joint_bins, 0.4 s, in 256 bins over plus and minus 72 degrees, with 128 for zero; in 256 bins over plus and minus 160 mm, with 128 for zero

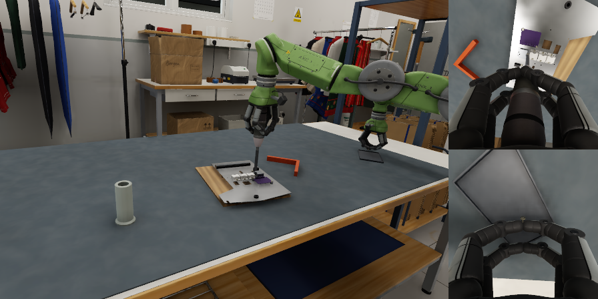R joints 8 13 59 17 33 -107 18, 592 -276 26, 1 -2 -100, 99 13 1, 0, tips 19 -6 130, 18 7 131, -18 5 130, -18 -6 130. L joints 27 17 70 20 54 -132 -67, 571 420 180, 10 -6 -99, -1 100 -6, 0, tips 22 3 141, 18 -9 143, -18 -8 143, -18 18 146. Torso joints 678. Base. Camera -129 990 404, 81 -50 -31, -51 -86 6

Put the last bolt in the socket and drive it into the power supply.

127 126 132 127 133 126 131 0 128 128 128 128 128 128 128 128 128 128 128 128 128 127 131 126 132 126 131 0 128 128 128 128 128 128 128 128 128 128 128 128 128 128 128 128
